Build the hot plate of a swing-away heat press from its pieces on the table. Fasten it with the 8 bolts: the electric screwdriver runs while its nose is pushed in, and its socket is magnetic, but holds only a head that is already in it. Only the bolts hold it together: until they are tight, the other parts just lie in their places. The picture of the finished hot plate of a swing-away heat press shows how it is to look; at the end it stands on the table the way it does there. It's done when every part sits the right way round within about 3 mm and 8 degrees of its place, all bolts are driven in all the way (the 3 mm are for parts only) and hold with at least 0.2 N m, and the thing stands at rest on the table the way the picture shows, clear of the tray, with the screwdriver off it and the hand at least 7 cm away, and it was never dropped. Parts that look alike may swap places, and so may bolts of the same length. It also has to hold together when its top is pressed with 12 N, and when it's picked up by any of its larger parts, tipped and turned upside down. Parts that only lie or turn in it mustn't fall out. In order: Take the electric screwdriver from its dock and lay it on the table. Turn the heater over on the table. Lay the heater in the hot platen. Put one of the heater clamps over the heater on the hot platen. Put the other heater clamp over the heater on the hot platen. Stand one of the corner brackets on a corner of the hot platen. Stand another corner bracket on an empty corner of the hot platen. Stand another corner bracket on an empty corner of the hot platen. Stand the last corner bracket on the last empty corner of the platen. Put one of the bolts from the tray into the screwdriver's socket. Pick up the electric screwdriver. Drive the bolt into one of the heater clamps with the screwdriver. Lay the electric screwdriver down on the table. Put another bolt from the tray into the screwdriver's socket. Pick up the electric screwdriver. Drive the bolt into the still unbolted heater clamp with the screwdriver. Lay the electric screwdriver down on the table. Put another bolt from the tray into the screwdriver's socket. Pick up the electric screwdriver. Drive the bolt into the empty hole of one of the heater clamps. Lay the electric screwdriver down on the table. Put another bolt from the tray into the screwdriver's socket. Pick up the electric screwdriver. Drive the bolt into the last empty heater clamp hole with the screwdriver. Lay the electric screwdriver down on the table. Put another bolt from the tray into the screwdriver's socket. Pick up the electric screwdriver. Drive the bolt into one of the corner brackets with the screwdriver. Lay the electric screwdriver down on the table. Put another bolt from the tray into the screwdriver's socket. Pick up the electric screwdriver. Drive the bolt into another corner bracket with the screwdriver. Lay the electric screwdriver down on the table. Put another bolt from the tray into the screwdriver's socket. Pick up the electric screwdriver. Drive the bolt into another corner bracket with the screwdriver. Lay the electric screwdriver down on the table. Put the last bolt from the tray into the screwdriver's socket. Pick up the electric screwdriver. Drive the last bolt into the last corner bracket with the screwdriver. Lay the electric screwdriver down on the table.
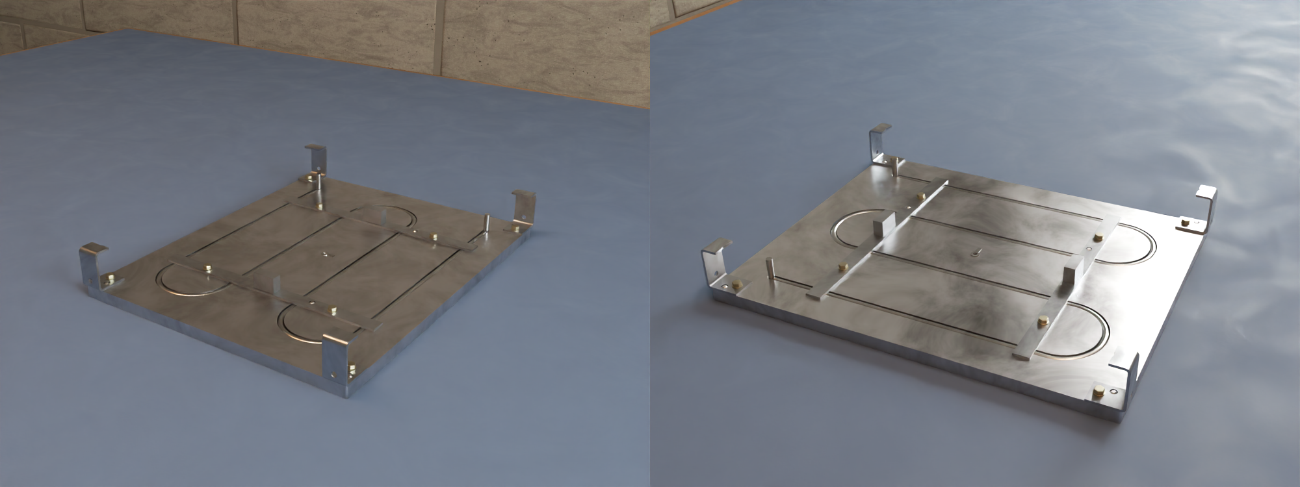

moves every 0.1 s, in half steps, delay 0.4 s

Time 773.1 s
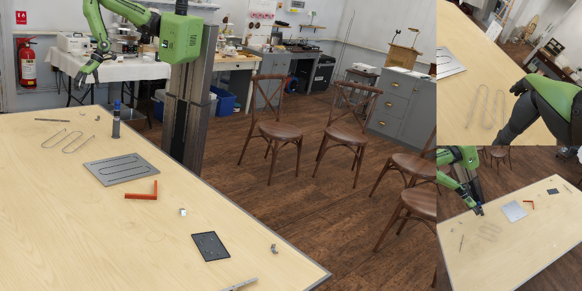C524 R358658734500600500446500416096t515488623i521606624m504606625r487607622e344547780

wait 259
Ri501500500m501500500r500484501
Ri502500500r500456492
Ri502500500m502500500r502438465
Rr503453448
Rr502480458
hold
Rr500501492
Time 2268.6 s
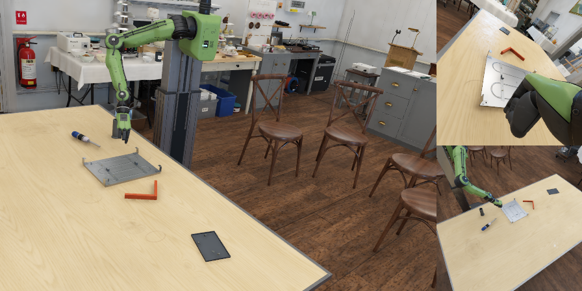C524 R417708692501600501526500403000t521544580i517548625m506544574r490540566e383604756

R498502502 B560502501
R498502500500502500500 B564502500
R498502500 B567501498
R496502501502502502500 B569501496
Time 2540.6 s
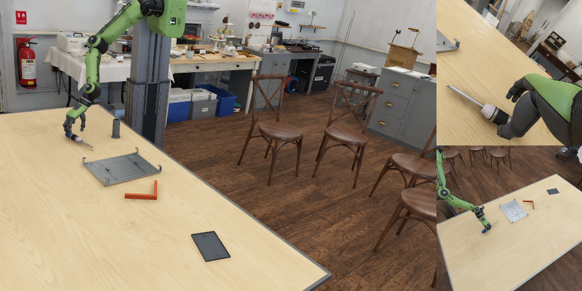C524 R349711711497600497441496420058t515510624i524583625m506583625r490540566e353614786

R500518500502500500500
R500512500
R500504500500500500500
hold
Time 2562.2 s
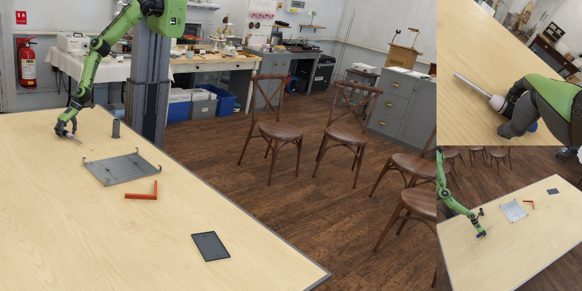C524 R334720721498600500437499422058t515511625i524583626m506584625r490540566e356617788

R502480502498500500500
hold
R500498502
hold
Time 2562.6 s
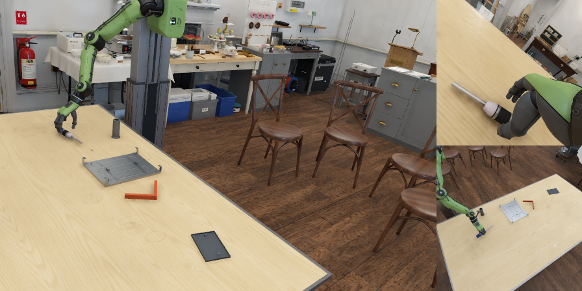C524 R334711721497600498437497422058t515511625i524583626m506584625r490540566e347609790

hold
hold
hold
hold
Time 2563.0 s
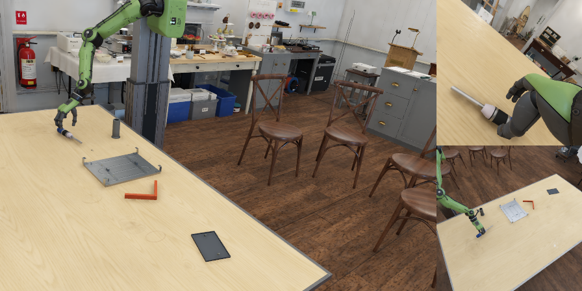C524 R334709721497600498437496422058t515511625i524583626m506584625r490540566e345607790

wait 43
Rt500498500i499503500m500496499
Rt500491501i497510501m499482491
Rt500484500i494516500m499464471
Rt500481498i494518498m500467461
Rt500486497i495512497m501481462
Rt500492498m501494481
Rm501498493
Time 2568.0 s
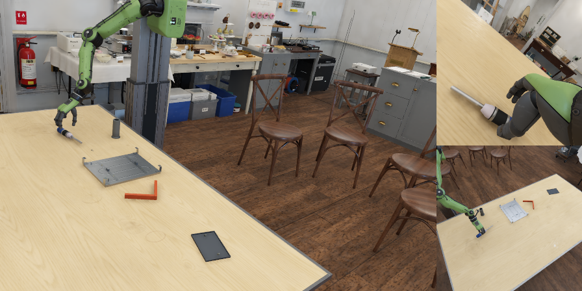C524 R334709721497600498437496422060t515508625i522587626m506577623r490540566e345606790

Rm500500496
hold
hold
hold
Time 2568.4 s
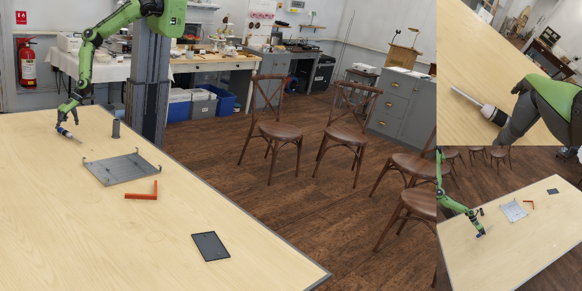C524 R334709721497600498437496422070t515489623i516604624m506543578r490540566e345606790

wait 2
R505496495500498500500t500513502i499492501
R511488482500494502500t500517501i499488501
R525478464497490506500t500516497i500490500
R541470448497486506500t500511491
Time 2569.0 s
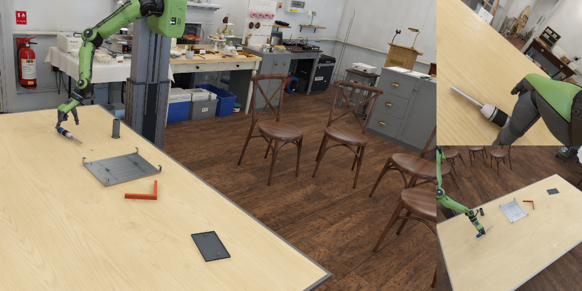C524 R334709721497600498437496422071t515487623i516603625m506543575r490540566e345606790

R557466441497482506500t501512483i500494489
R571468439497484506500t501510486i500490483
R577474442497486504500t501512491i501490484
R582480445498490502500t501511497i502490491
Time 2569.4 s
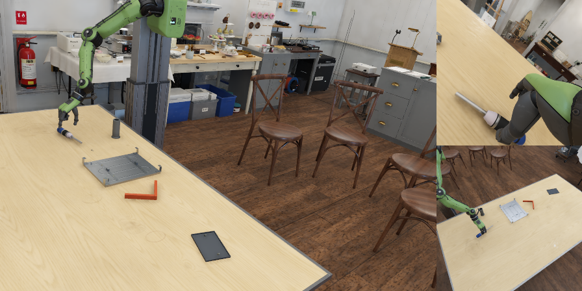C524 R337706716495600496441494419047t515505622i515590626m506543574r490540566e345606788

R582484449498492500500t501512499i501489497
R581484453498494500500t501509500i501489500
R572486460500496500500i502488500
R560490468500496498500i501495500
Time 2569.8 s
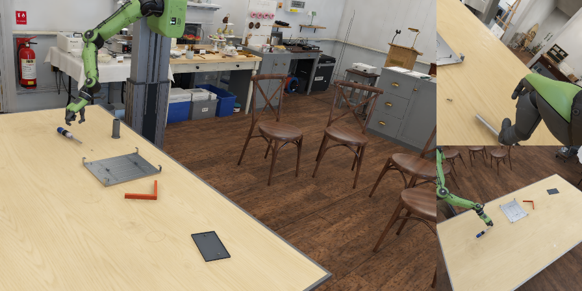C524 R352700703492599493451490414026t516519607i516578609m506543574r490540566e348608783

R540494478t500504500i500495500
R517498493t499496499i500497499
R504498499t500503497i501490496m500500498r500500498
Rt501511493i503484491m500500497r500500497
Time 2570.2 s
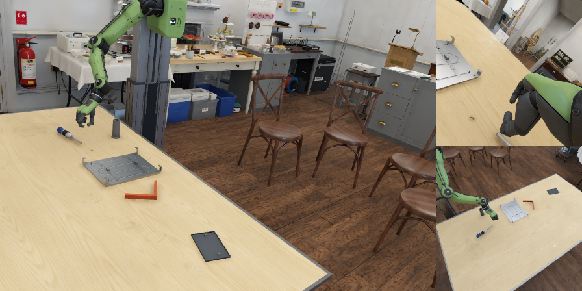C524 R367697694492599493454490412009t517530607i518564608m506543574r490540566e356614779

Rt503518491i504482489m500500497r500500497
Rt502514494i501490495m500500497r500500497
R500502500t500495505i498510506m500500503r500500503
R500512500t500495504i498510505e502510500
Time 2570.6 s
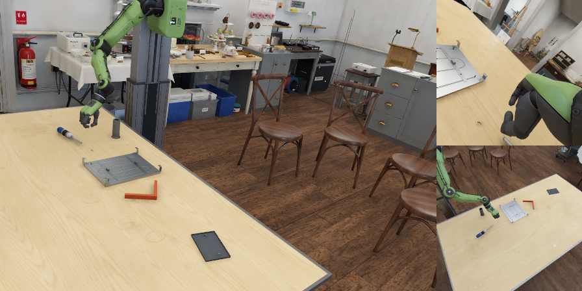C524 R371696692493599492455490411003t517532605i519557606m506543573r490540565e360616777

R500528500i498509504e502528500
R500544500e500544500
R500554500e498556500
R502558500e498560500
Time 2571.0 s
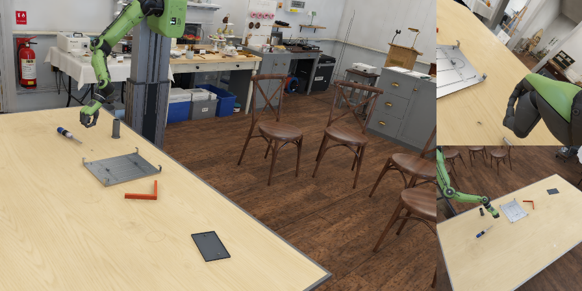C524 R371697692493599492455490411000t518538604i520554606m506543572r490540564e360616777

R502558500e496562501
R502554500e494560501
R500542500e490552500
R500528500e488536500
